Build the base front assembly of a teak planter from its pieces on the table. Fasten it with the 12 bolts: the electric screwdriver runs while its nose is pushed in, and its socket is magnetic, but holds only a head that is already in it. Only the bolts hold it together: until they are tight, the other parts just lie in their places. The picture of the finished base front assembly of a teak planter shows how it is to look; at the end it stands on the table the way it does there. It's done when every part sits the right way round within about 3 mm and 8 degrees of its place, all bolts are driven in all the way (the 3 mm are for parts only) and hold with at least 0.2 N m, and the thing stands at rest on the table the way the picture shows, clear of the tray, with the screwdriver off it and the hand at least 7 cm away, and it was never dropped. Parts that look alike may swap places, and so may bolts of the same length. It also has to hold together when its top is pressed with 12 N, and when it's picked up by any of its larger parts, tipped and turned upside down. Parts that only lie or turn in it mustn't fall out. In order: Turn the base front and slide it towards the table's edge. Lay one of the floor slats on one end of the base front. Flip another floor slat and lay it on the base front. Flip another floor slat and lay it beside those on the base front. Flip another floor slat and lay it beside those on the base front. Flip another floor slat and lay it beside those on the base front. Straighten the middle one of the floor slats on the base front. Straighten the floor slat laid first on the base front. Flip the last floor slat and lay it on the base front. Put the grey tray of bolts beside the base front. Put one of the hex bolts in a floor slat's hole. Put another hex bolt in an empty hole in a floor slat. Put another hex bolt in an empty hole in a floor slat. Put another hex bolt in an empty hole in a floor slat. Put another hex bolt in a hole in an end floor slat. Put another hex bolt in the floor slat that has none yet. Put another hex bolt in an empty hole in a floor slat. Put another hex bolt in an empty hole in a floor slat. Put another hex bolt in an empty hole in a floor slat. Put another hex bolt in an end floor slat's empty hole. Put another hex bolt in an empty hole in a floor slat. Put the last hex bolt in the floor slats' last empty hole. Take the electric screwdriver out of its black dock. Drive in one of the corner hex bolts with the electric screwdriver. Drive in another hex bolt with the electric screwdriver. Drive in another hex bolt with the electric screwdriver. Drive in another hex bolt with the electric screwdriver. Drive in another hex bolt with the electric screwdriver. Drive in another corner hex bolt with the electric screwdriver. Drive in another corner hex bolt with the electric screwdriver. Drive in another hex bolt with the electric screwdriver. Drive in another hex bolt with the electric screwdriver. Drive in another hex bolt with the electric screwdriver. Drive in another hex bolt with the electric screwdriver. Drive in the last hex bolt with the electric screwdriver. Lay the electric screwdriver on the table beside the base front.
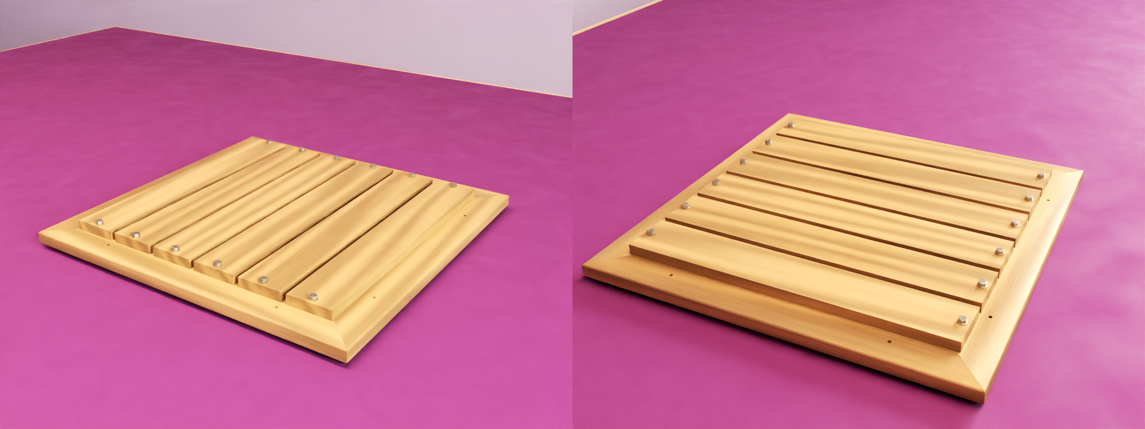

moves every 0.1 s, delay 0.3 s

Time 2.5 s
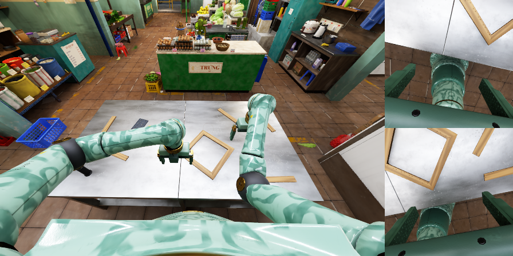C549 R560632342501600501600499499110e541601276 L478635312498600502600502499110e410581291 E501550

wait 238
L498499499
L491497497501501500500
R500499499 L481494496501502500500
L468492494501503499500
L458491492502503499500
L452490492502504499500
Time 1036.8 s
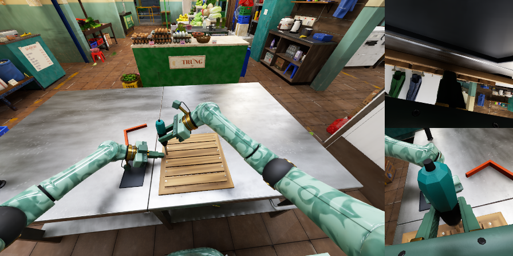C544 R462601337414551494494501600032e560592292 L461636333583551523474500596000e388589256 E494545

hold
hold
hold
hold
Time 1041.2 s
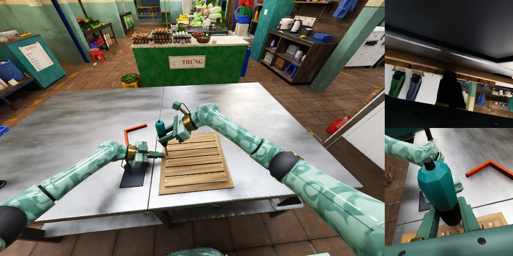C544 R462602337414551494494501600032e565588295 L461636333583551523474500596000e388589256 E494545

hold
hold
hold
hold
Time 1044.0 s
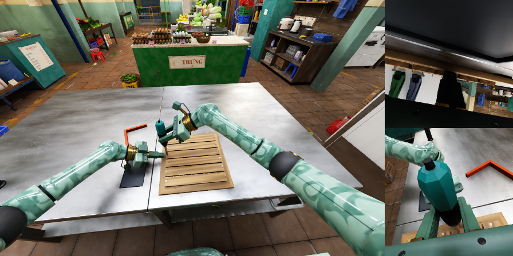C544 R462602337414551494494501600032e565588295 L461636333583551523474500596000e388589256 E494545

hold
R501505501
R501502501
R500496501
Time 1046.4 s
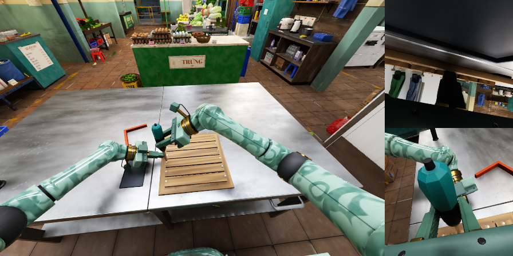C544 R462596326415552494494501600032e570587294 L461636333583551523474500596000e388589256 E494545

hold
hold
hold
hold
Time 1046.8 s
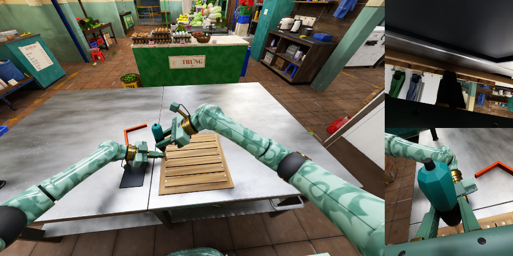C544 R462596326415552494494501600032e570587294 L461636333583551523474500596000e388589256 E494545

hold
hold
hold
hold
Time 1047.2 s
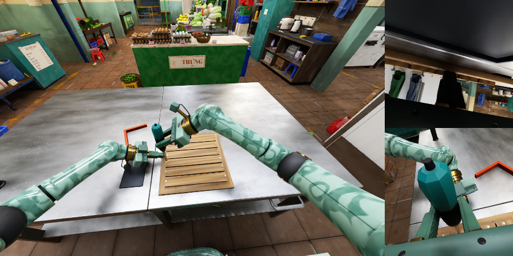C544 R462596326415552494494501600032e570587294 L461636333583551523474500596000e388589256 E494545

hold
hold
hold
hold
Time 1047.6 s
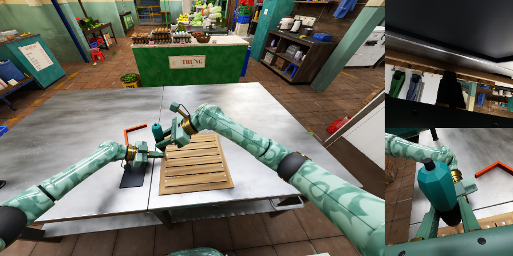C544 R462597326415552494494501600032e570587294 L461636333583551523474500596000e388589256 E494545

R500501500
R500503499
R501505498
R501505498
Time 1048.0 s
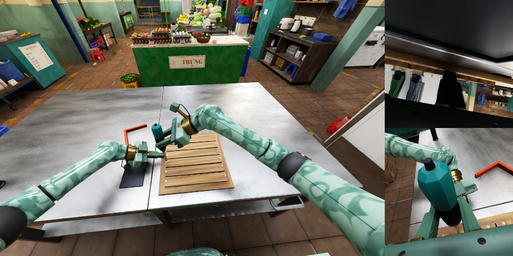C544 R462597326415552494494501600032e570587294 L461636333583551523474500596000e388589256 E494545

R501506499
R500506499
R500507500
hold
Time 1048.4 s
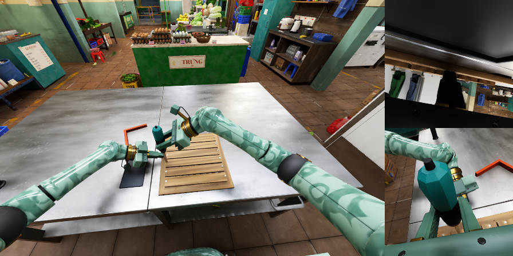C544 R463599326415552494494501600032e570589293 L461636333583551523474500596000e388589256 E494545

R500504500
R500504500
hold
R500504500
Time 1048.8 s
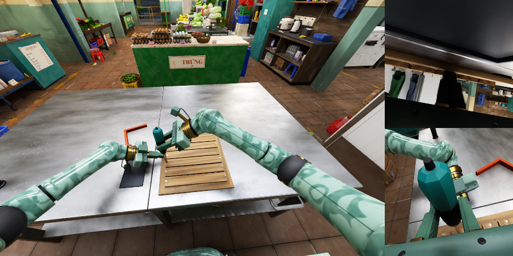C544 R463600326415552494494501600032e570589293 L461636333583551523474500596000e388589256 E494545

R500505500
R501505500500500500500
hold
hold
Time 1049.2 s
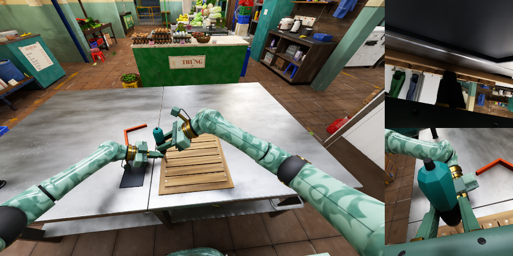C544 R463601326415552494494501600032e570589293 L461636333583551523474500596000e388589256 E494545

hold
R500505500
hold
hold
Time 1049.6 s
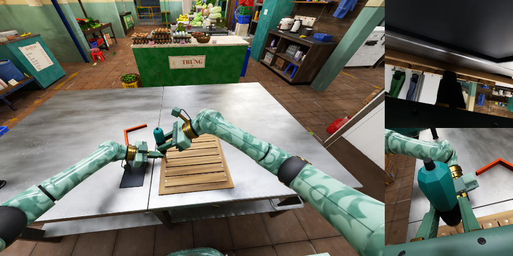C544 R463601326414551494494501600032e570590292 L461636333583551523474500596000e388589256 E494545

R500505500
R500506500
hold
hold
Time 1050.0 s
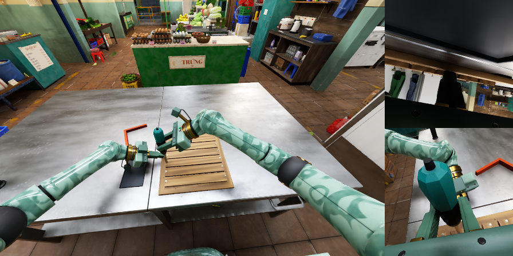C544 R463601326414551494494501600032e570590292 L461636333583551523474500596000e388589256 E494545

R500505500
hold
hold
R500505500
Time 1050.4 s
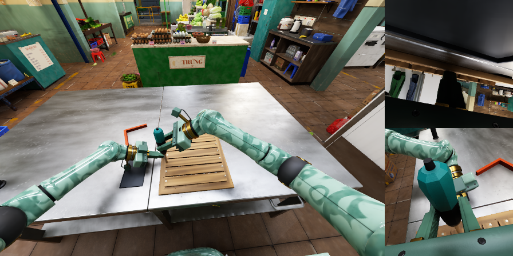C544 R463601326414551494494501600032e570590292 L461636333583551523474500596000e388589256 E494545

hold
R500506500
hold
hold
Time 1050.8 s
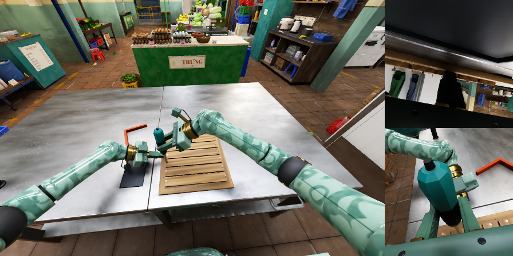C544 R463601326414551494494501600032e570590292 L461636333583551523474500596000e388589256 E494545

R500505500
hold
hold
R500505500
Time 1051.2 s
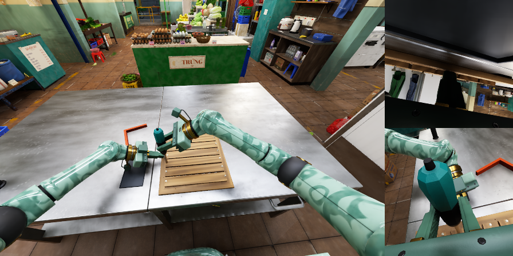C544 R463601326414551494494501600032e570590292 L461636333583551523474500596000e388589256 E494545

hold
R500506500
hold
hold
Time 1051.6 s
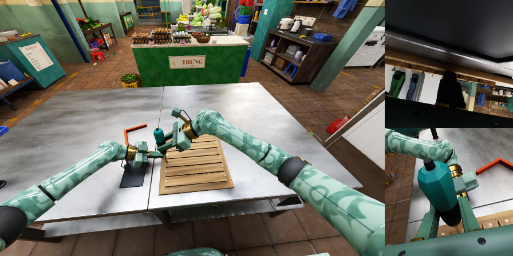C544 R463601326414551494494501600032e570590292 L461636333583551523474500596000e388589256 E494545

hold
hold
hold
hold
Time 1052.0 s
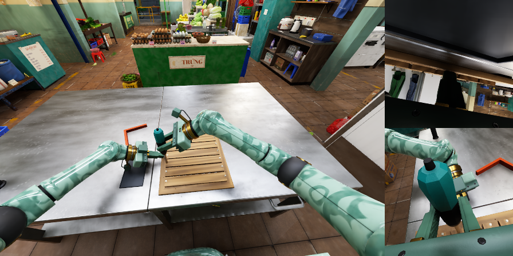C544 R463601326414551494494501600032e570590292 L461636333583551523474500596000e388589256 E494545

hold
hold
hold
hold
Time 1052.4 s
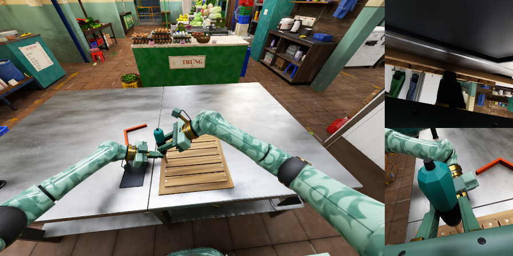C544 R463602326414551494494501600032e570590292 L461636333583551523474500596000e388589256 E494545

R500506500
hold
hold
hold
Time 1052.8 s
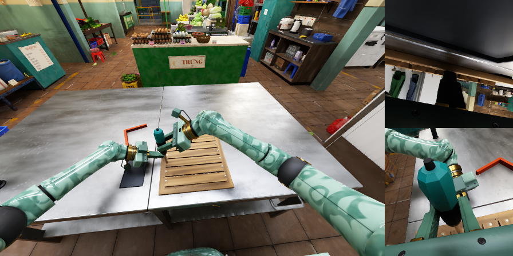C544 R463602326414551494494501600032e570590292 L461636333583551523474500596000e388589256 E494545

R500505500
hold
hold
hold
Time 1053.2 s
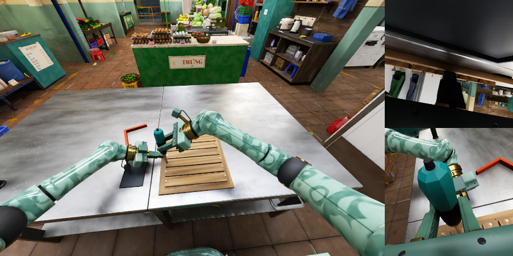C544 R463602326414551494494501600032e570590292 L461636333583551523474500596000e388589256 E494545

R500506500
hold
hold
hold
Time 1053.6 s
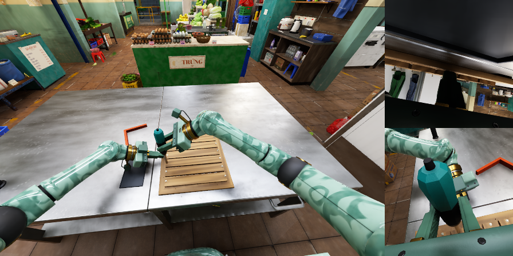C544 R463602326414551494494501600032e570590292 L461636333583551523474500596000e388589256 E494545

hold
hold
hold
hold
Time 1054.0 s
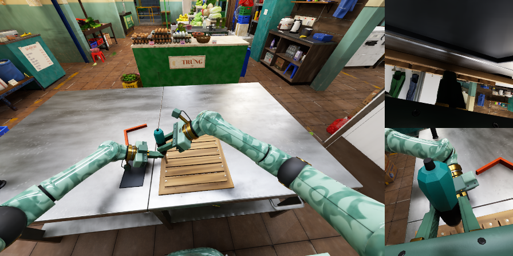C544 R463602326414551494494501600032e570590292 L461636333583551523474500596000e388589256 E494545

hold
hold
hold
hold
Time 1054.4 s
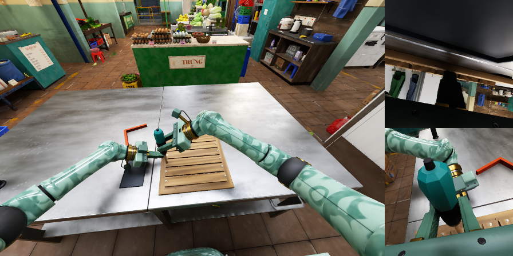C544 R463602326414551494494501600032e570590292 L461636333583551523474500596000e388589256 E494545

hold
hold
hold
hold
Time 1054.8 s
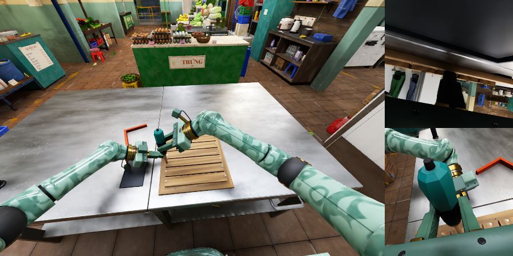C544 R463602326414551494494501600032e570590292 L461636333583551523474500596000e388589256 E494545

hold
hold
hold
Re510484511
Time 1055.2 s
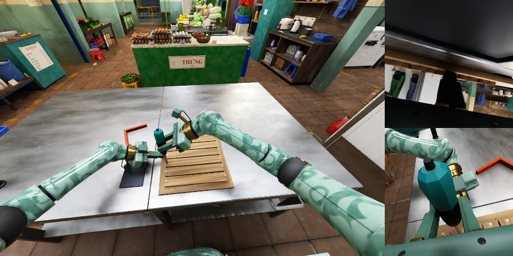C544 R463602326414551494494501600032e570590292 L461636333583551523474500596000e388589256 E494545

hold
hold
R501503500
R501500500
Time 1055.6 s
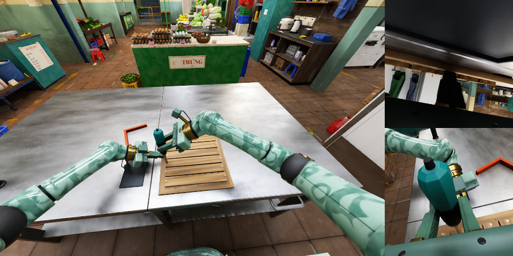C544 R463602326414550494494501600032e573586295 L461636333583551523474500596000e388589256 E494545

R501494500
R501488500
R501485498
R502485495
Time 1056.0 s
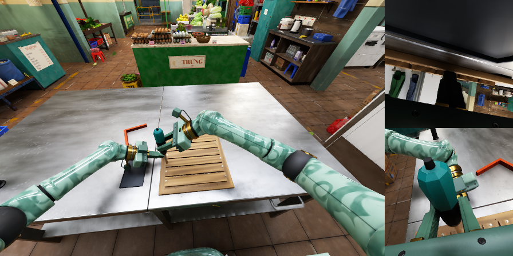C544 R463601325414551494494501600032e573585295 L461636333583551523474500596000e388589256 E494545

R501492487500500501500
R502497480
R502500478500499502500
R501499481
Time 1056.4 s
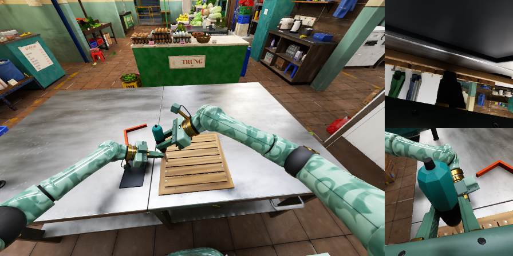C544 R463596323415552495494501600032e575583296 L461636333583551523474500596000e388589256 E494545

R501499489
hold
hold
hold
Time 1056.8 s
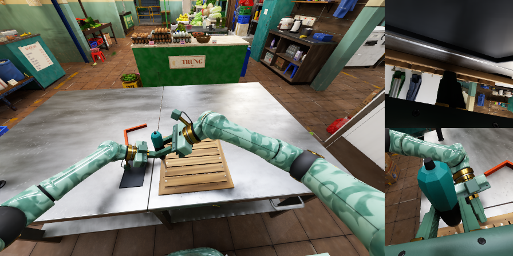C544 R464596316414551494494501600032e577585294 L461636333583551523474500596000e388589256 E494545

hold
R500499499
hold
hold
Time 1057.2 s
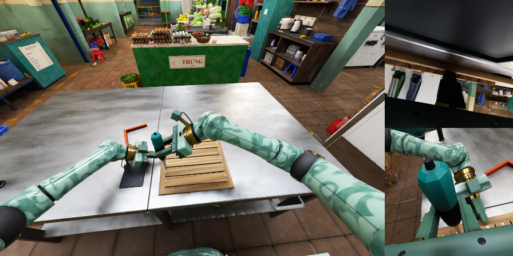C544 R464596316414551494493501600032e577585294 L461636333583551523474500596000e388589256 E494545

hold
hold
hold
hold
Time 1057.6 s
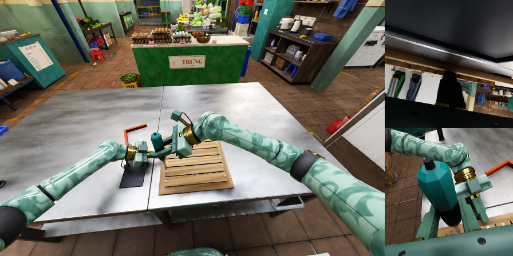C544 R464596315414551494493501600032e577585294 L461636333583551523474500596000e388589256 E494545

hold
hold
hold
hold
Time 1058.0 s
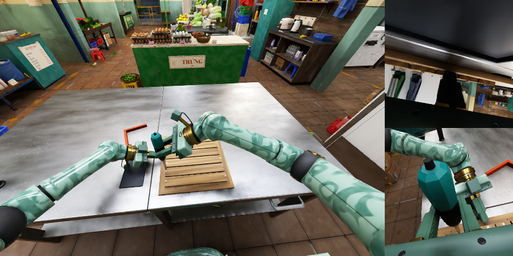C544 R464596315414551494493501600032e577585294 L461636333583551523474500596000e388589256 E494545

hold
hold
hold
hold
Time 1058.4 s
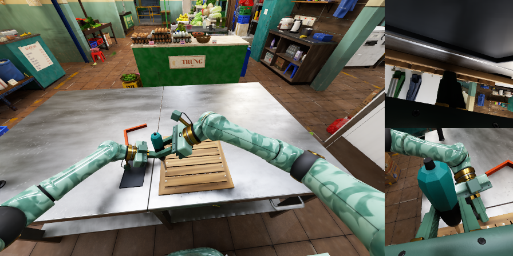C544 R464596315414551494493501600032e577585294 L461636333583551523474500596000e388589256 E494545

hold
hold
hold
hold
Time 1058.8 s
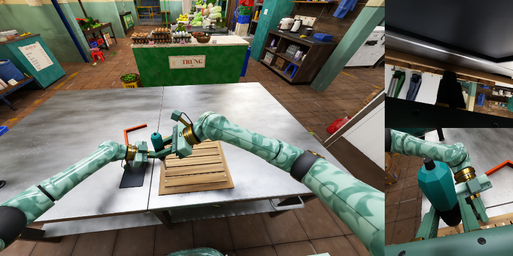C544 R464596315414551494493501600032e577585294 L461636333583551523474500596000e388589256 E494545

hold
R500501499
R500503498
R500505497
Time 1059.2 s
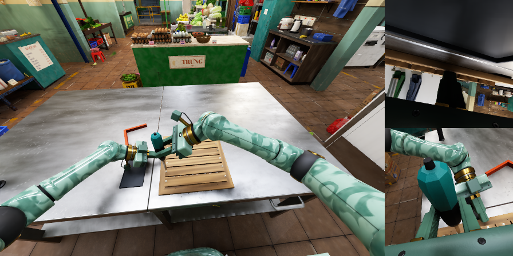C544 R464596315414551494493501600032e577585294 L461636333583551523474500596000e388589256 E494545

R500505497
R500505498
R500505499
R501506499
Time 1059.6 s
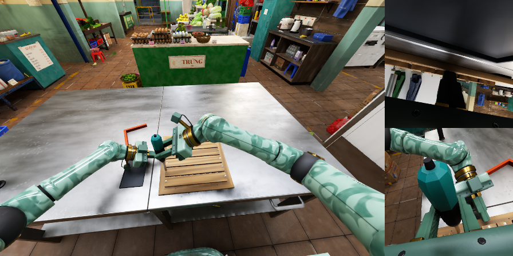C544 R464598315414550494493501600032e577586293 L461636333583551523474500596000e388589256 E494545

R501506499
hold
R499504499
R499505499
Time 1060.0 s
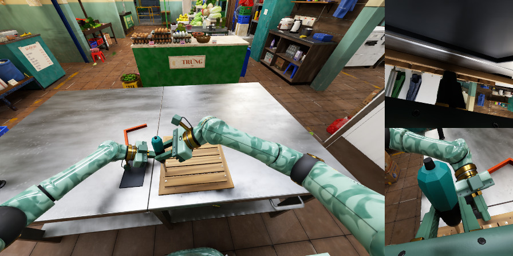C544 R464599315414550494494500600032e578587292 L461636333583551523474500596000e388589256 E494545

hold
hold
R501504500
hold
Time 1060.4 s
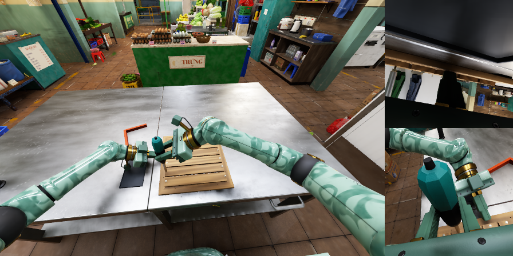C544 R464600315414550494493500600032e578587292 L461636333583551523474500596000e388589256 E494545

R501504500
R501505500
hold
hold
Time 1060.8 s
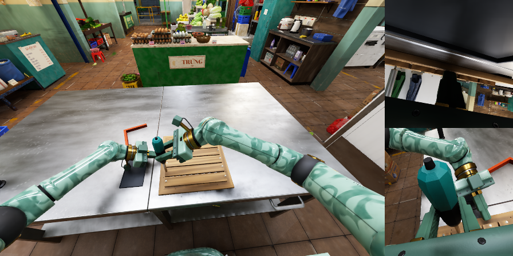C544 R464600315413550494493501600032e578587292 L461636333583551523474500596000e388589256 E494545

R500504500
R500505500
hold
hold
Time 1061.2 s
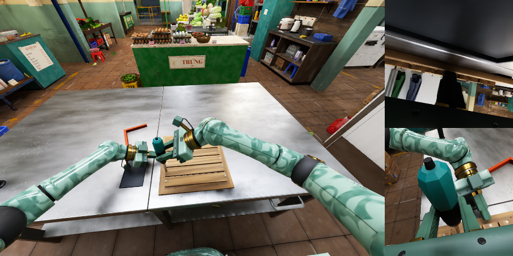C544 R465600315413550494493501600032e578588292 L461636333583551523474500596000e388589256 E494545

hold
R500505500
hold
hold
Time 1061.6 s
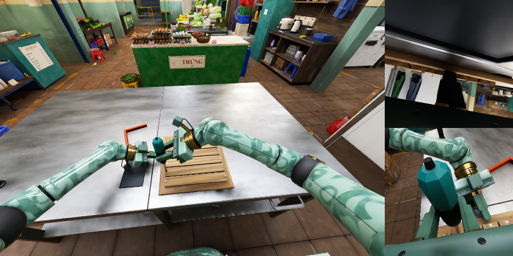C544 R464601315413550494493501600032e578588292 L461636333583551523474500596000e388589256 E494545

R500505499
hold
R500505500
hold
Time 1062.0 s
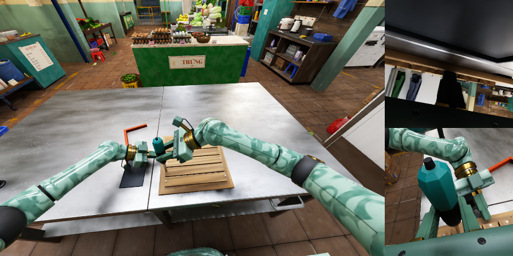C544 R464601315413550494493501600032e578588292 L461636333583551523474500596000e388589256 E494545

R500506500
hold
R500505500
hold
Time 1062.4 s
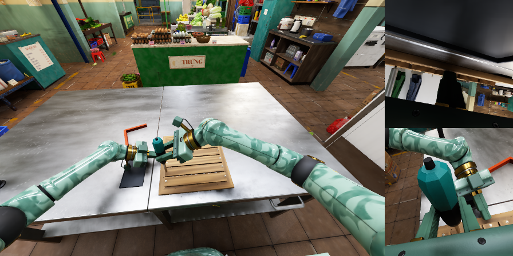C544 R464601315413550494493501600032e578588292 L461636333583551523474500596000e388589256 E494545

hold
hold
hold
R500505500
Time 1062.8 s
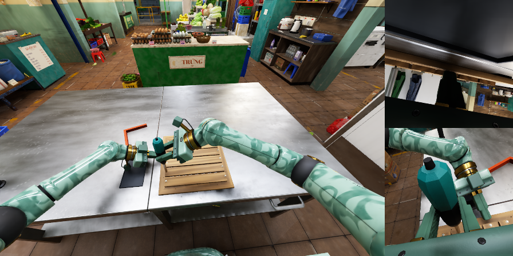C544 R464601315413550494493501600032e578588292 L461636333583551523474500596000e388589256 E494545

hold
hold
R500505499
hold
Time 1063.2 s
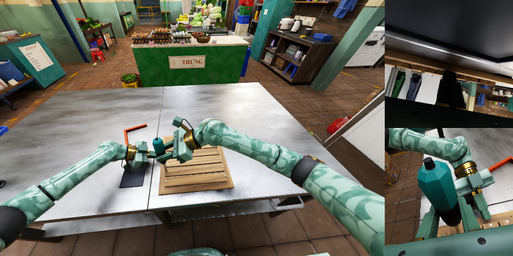C544 R464601315413550494493501600032e578588292 L461636333583551523474500596000e388589256 E494545

R500505500
R500506500
hold
R500505500
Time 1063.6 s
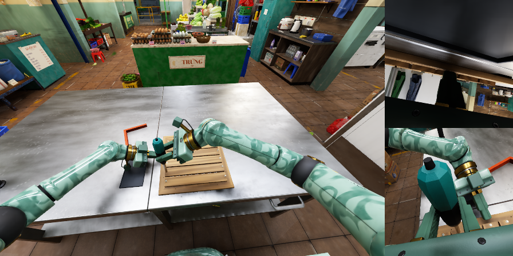C544 R464601314413550494493501600032e578588291 L461636333583551523474500596000e388589256 E494545

R500505500
hold
hold
hold
